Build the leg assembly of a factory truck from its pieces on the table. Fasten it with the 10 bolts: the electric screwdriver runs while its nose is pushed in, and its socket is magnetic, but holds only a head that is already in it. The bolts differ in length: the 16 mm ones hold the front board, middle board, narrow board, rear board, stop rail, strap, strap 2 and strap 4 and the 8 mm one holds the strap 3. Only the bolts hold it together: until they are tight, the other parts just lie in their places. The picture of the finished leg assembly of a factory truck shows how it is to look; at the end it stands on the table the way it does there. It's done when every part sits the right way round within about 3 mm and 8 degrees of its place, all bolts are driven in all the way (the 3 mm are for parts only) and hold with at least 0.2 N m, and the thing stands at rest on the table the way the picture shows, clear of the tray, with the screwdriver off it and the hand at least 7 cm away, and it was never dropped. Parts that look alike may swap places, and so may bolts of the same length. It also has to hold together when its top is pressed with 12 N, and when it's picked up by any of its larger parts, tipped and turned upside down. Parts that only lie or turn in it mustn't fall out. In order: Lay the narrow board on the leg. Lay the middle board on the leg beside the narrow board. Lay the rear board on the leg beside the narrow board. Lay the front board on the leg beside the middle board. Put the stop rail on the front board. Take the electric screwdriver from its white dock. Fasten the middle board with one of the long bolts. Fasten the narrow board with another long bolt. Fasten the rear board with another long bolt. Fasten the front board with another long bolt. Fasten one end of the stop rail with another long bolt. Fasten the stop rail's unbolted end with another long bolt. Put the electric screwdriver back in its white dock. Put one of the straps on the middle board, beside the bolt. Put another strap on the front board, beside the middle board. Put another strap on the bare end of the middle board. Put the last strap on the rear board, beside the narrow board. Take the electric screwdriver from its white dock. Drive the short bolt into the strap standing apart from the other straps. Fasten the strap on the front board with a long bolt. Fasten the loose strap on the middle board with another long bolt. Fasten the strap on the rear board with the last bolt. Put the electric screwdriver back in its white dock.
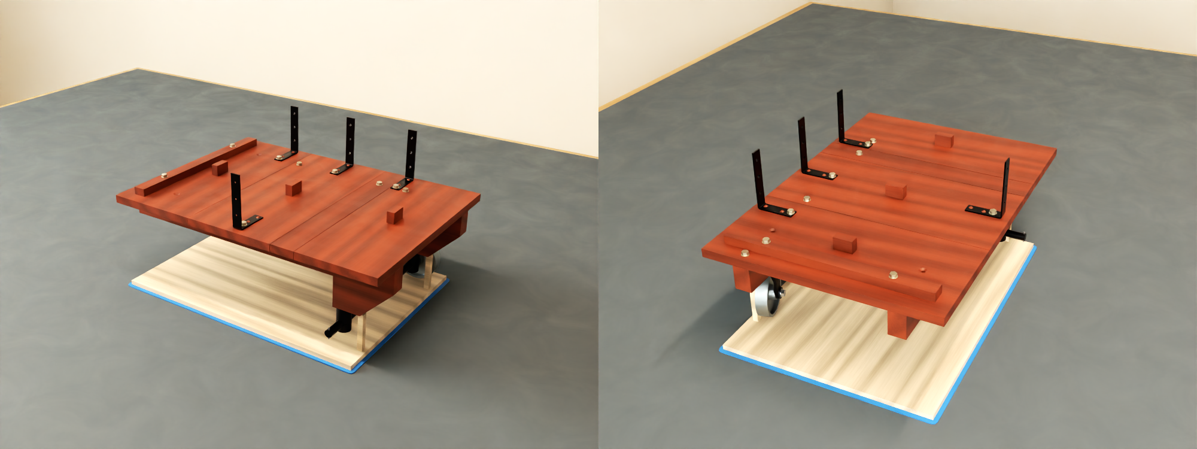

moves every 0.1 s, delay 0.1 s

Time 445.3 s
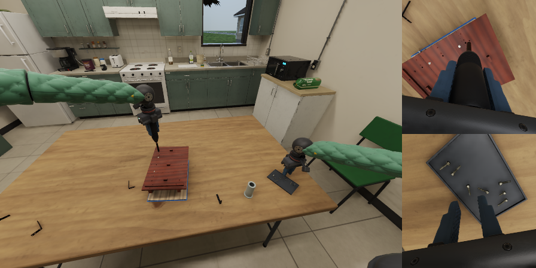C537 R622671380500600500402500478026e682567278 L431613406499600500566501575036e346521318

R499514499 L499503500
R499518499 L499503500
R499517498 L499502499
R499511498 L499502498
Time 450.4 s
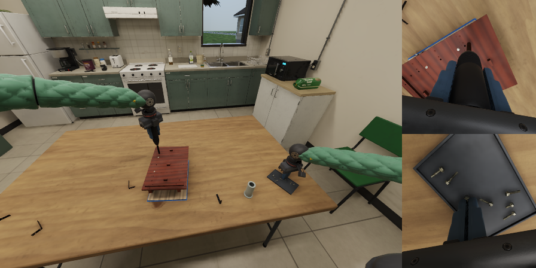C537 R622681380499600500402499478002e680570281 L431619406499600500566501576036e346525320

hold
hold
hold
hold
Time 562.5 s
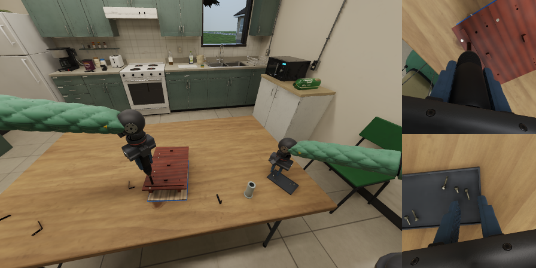C537 R609678386499600499429500571026e677572292 L436617352499600500566501575036e328523299

R499506499
R499501499
hold
R499498500
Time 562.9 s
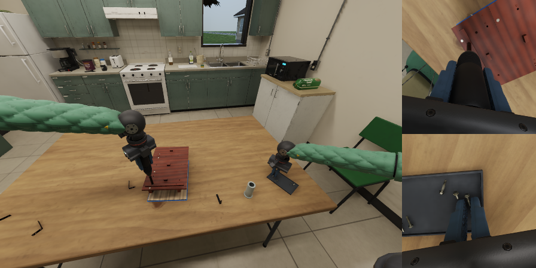C537 R609681386499600499429500571007e676573292 L436617352499600500566501575036e327524299

hold
hold
hold
L499504499501500500500
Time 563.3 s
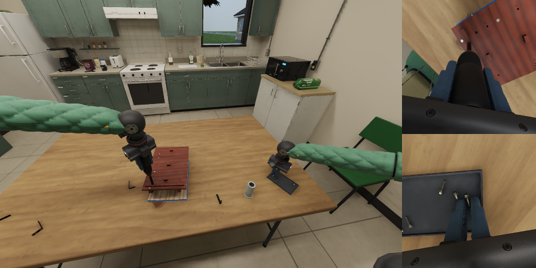C537 R609681386499600499429500571007e676573292 L436617352499600499566501575036e327524299

hold
hold
hold
hold
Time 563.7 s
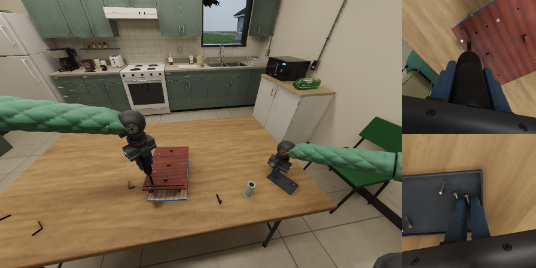C537 R609681386499600499429500571007e676573293 L436617352499600499566501575036e328524299

L499504498
hold
hold
hold
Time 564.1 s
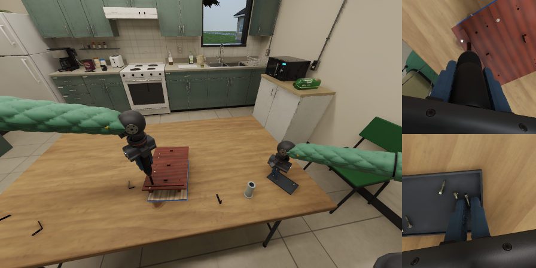C537 R609681386499600499429500571007e676573293 L436617352499600500566501575036e328524299

L499504499
hold
hold
hold
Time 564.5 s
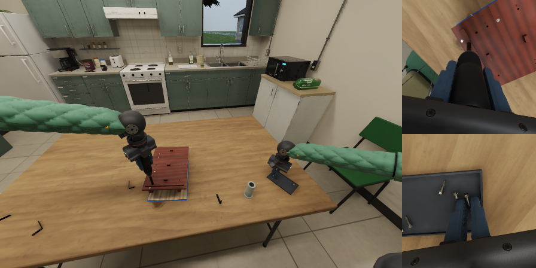C537 R609681386499600499429500571007e676573293 L436617352499600500566501575036e328524299

hold
hold
hold
hold
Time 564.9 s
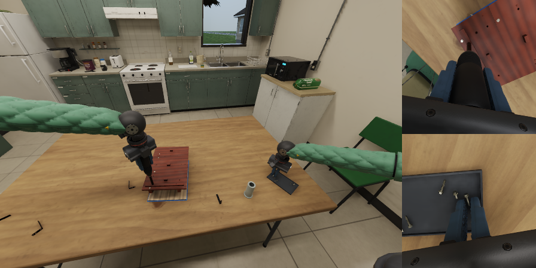C537 R609681386499600499429500571007e676573293 L436618352499600500566501575036e328524299

L499504499
hold
hold
hold
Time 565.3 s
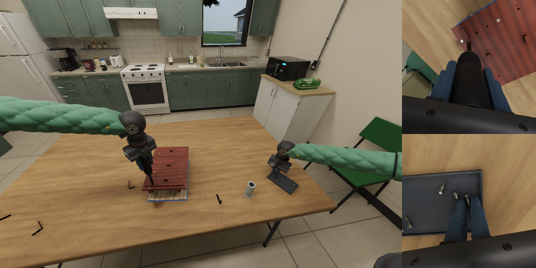C537 R609681386499600499429500571007e676573293 L436618352499600499566501575036e328524299

hold
hold
hold
hold
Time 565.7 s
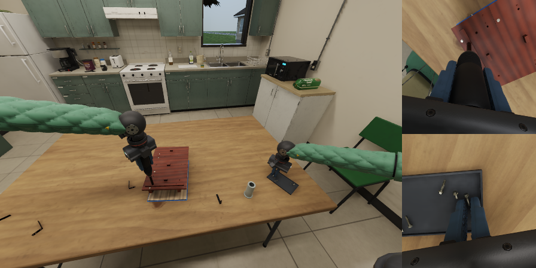C537 R609681386499600499429500571007e676573293 L436618352499600499566501575036e328524299

hold
L499504499
hold
hold
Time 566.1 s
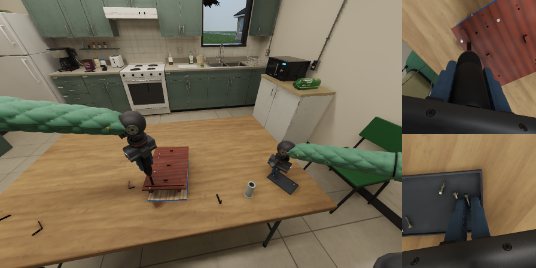C537 R609681386499600499429500571007e676573293 L436618352499600499566501575036e328524300

hold
hold
hold
L499504498
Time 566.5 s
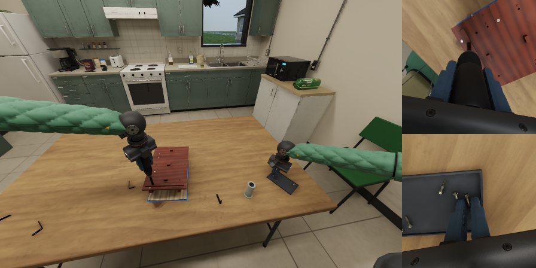C537 R609681386499600499429500571007e676573293 L436618352499600499566501575036e328524300

hold
hold
hold
hold
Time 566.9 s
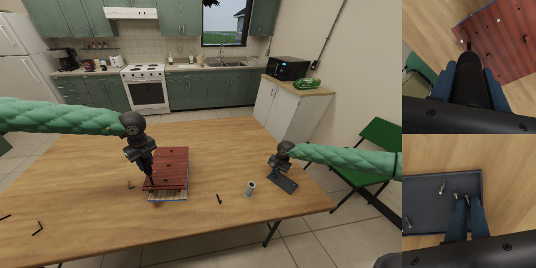C537 R609681386499600499429500571007e676573293 L436618352499600500566501576036e328524300

L499504499
hold
hold
hold
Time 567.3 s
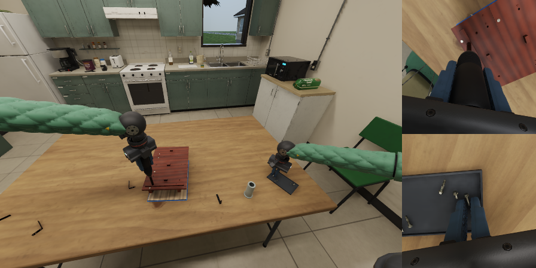C537 R609681386499600499429500571007e676573293 L436618352499600500566501576036e328524300

hold
hold
L499504499
hold
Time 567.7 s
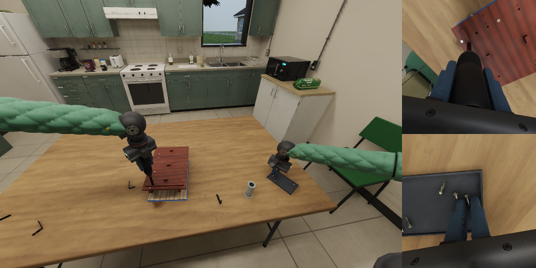C537 R609681386499600499429500571007e676573293 L436618352499600500565501576036e328524300

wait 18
L499502499
L499496499
L499489499
L501481499
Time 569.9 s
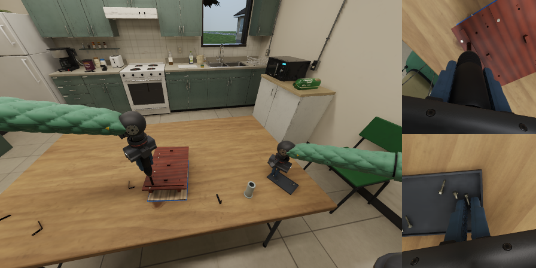C537 R609681386499600499429500571007e676573292 L436617352499600499566501576036e327524299

R500498499501499500493 L506473502e508486503
Re498501506 L515467508
R500499498500500500500 L525467514
L533471521
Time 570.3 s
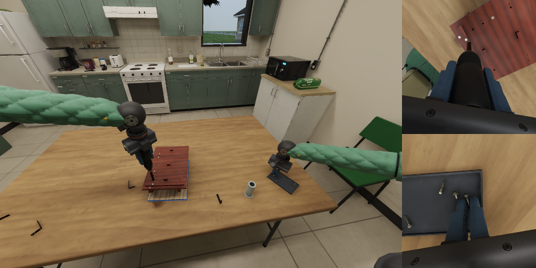C537 R609679386499600500429499570002e677570292 L440605354499600500566500576036e333516301

L537478525e535486536
L539482526
L540483526
L540486524e541495534
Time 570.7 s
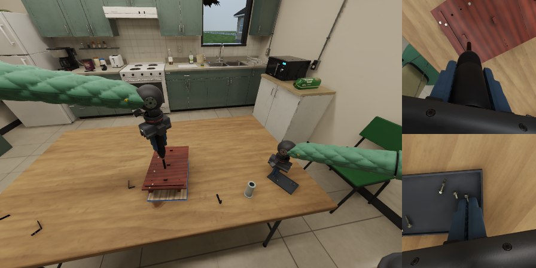C537 R609681385499600500429500570002e676571292 L456598364499600500566501575036e347511314

L541486525
L541488526
L540489526
L535490523e540500525
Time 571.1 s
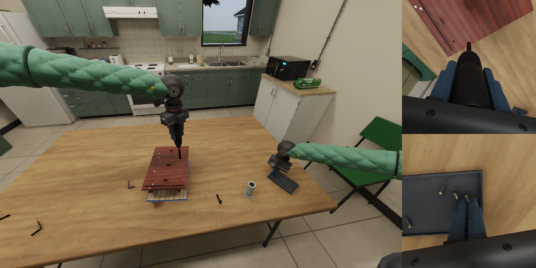C537 R609680385499600500429500570002e676571292 L474593375499600500566501575036e363509326

L529492519
L520494512
L511495507
L504496502
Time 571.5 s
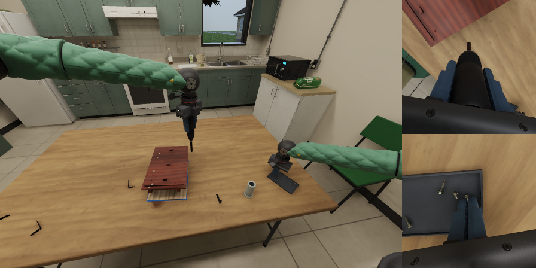C537 R608680385499600500429500570002e676570292 L485591382499600500566501575036e372507331

hold
hold
hold
hold
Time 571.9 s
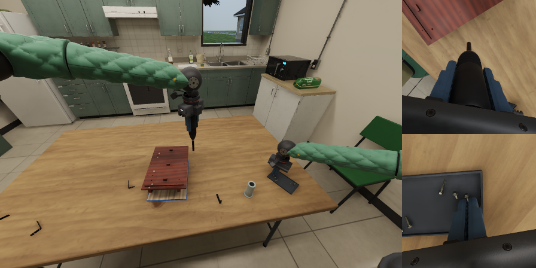C537 R609680385499600500429500570002e676570292 L486590383499600500566500576036e373507331

hold
hold
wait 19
R499496499 L501497499
R499490499 L506497499
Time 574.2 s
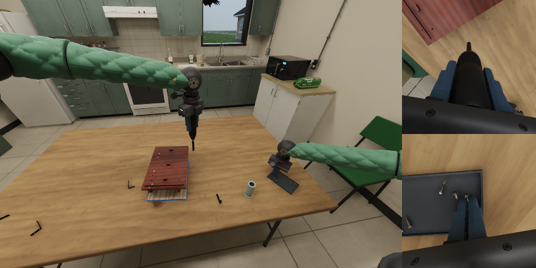C537 R608680385499600500429500570002e676570292 L486590383499600500566500576036e373507331

R499483499500500501500 L515497500
R496475499498501504500 L526497501
R489470498495502507500 L534499503
R474465498492503512500 L534505502
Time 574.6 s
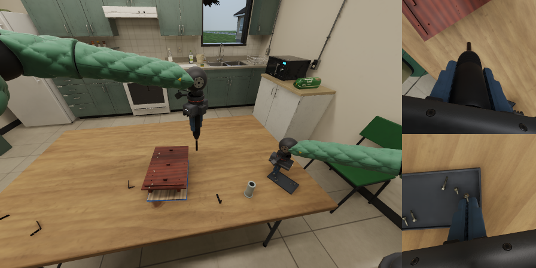C537 R608672385496600498430498571002e677568290 L494590384499600500566501576036e382508336

R460464498490504516500 L527511501e531509517
R449469498489504518500 L514512500
R445476498489504518500 L503509499
R442480498489504518500 L498504498
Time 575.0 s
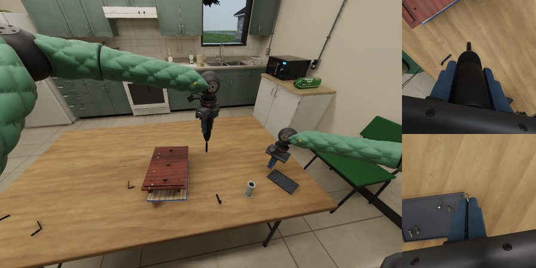C537 R590661384474595485434494575002e674569295 L503596385499600500565501576036e388510339

R441481499488504518500
R442484498488503518500
R442486498488503518500
R443487499487504517500
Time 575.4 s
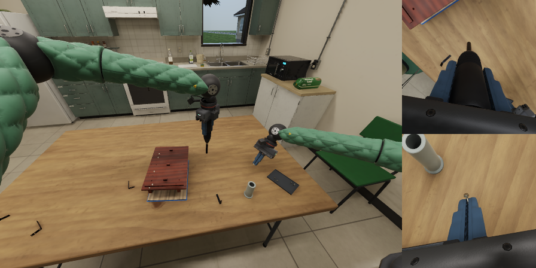C537 R567654384450582472440491580002e669575305 L503597385499600500566500576036e389510339

R442487500487504517500e477521530
R441487499487503517500
R442486499487503517500
R442487498487503517500
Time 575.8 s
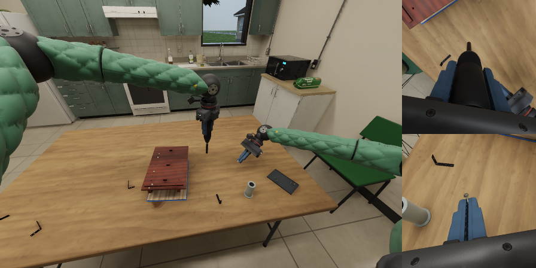C537 R543649385431561461446493584002e660583315 L503597384499600500566501576036e388510339

R443488499487503517500e470529526
R443488499487502517500
R445488499487502516500
R450489499488501514500 L499498499
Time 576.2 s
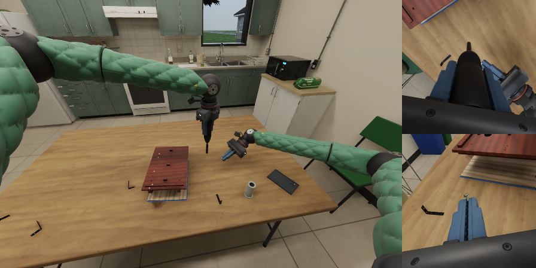C537 R519645385418534454450496587002e649596324 L503597384499600500566500575036e389510339

R458490500490501512500e470528517
R471493499492501509500
R481494499495501506500
R492496499
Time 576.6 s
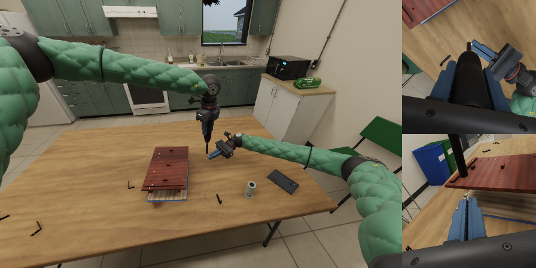C537 R504642385413514452452501588002e642604327 L504597384499600500566500576036e389510339

R497498499500500501500
R499498499
hold
hold
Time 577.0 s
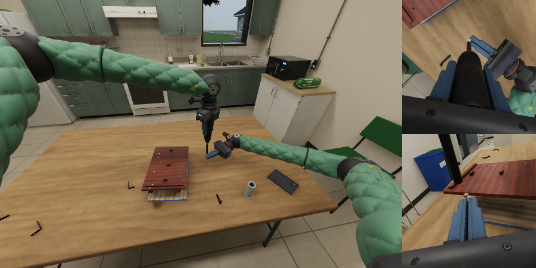C537 R502641385413512452452501588002e641604328 L504597384499600500566500575036e389510339

hold
hold
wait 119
L498501499
L497506501
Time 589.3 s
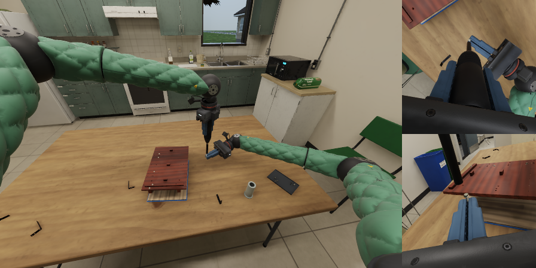C537 R502641385413512452452501588002e641604328 L503598385499600500566500575036e389510339

L496508501
L498507500
L499504499
L499501499
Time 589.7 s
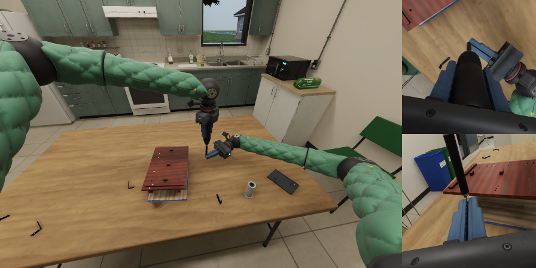C537 R502641385413512452452501588002e641604328 L503601385499600500566500575036e389513340

hold
L498498498
L499498498
L500498498
hold
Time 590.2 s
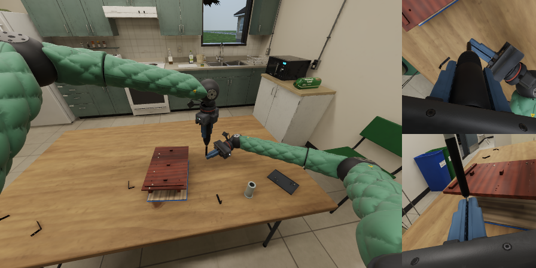C537 R502641385413513452452501588002e641604328 L503602385499600500566500576036e389513340

L500498499
L500498500500516500500
L499499499500539500500
L499499498500554499500
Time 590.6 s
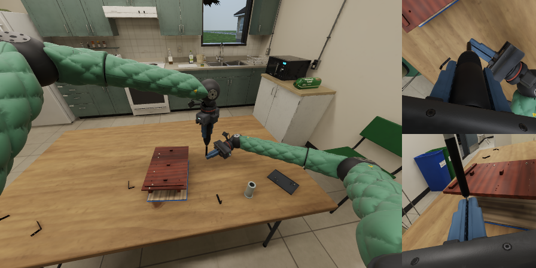C537 R502641385413513452452501588002e641604328 L503602385498600500576501564036e389515341

L499499498500558499500e498521505
L500498499500558499500
L500498499500557499500
L500498498500559499500e499520505
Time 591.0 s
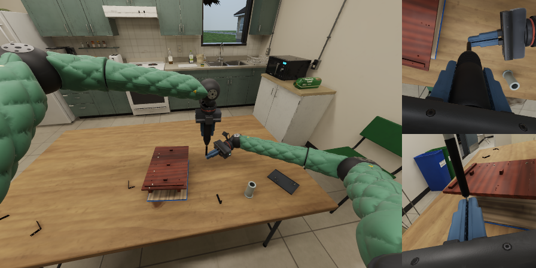C537 R503641385413513452452501588001e641604328 L503601385499600501599501487036e387521342

L500498498500558499500
L500497498500558500500
L500497499499557499500e501518505
L499497499
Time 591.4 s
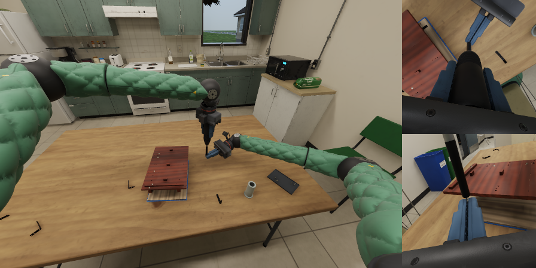C537 R503640385413512452452501588001e641604328 L503601385499600501558502418036e386526343

L499498498500501499500
L499498498500487499500
L500498498500491500500
hold
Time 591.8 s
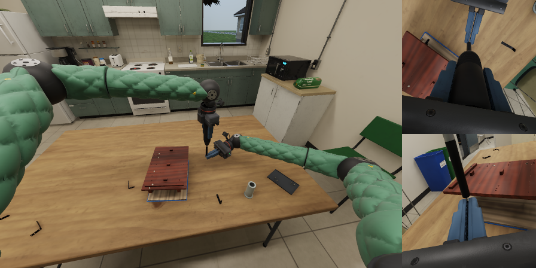C537 R503641385413512452452501588002e641604328 L503602385500600501551501414036e385526343

hold
L499498499500500499500
hold
hold
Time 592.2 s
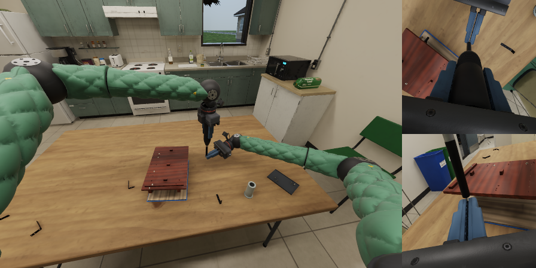C537 R503641385413513452452501588002e641604328 L503602385499600501552501415036e385526342

hold
hold
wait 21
R499498499500500500515
R499498499500500500514
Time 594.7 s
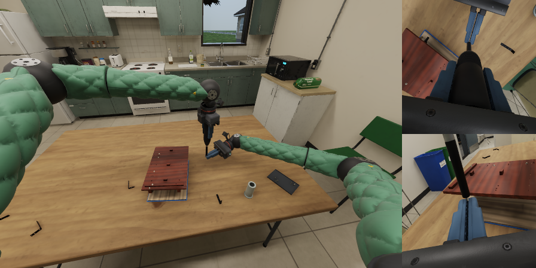C537 R503641385413513452452501588002e641604328 L503602385499600501552501415036e386526343

hold
hold
hold
R503500500
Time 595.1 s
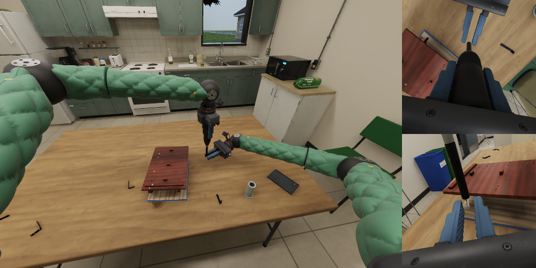C537 R502641385413513452452501588016e641604328 L503602385500600501552501415036e385526342

R508500503
R515501507501500498500 L499493498
R521502511503500494506 L499487498500498500500
R529498515506500489500e507479504 L497481496500492500500
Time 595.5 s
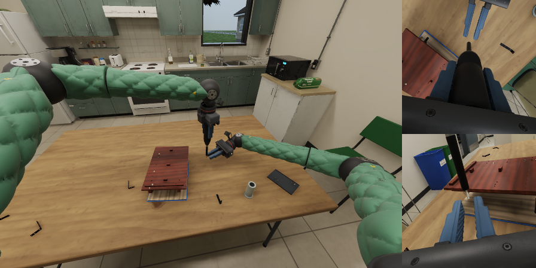C537 R508642388414516452452501588016e643602327 L503600385500600501553501415036e385525342

R537492518510500483510 L494478493500485500500
R542484519512500479500 L487478488500478500500
R543479518513500478500 L481481482500473500500
R542474517512500478500e512461501 L476487478500471500500e482488488
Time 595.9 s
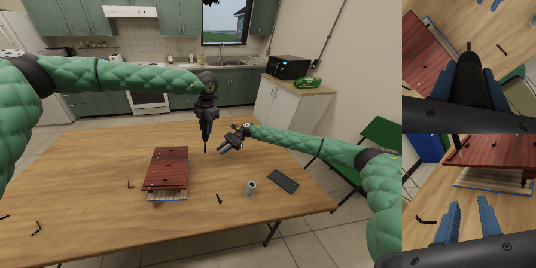C537 R525637396422545457452500588026e650586326 L498593381500600501575501434036e380520338

R542471515512500478505 L474491476500470500500
R542470515512500478500 L473496476500469500500
R542469515513499478503 L474499476500469500500
R540468515513499478500 L475501475500469500500
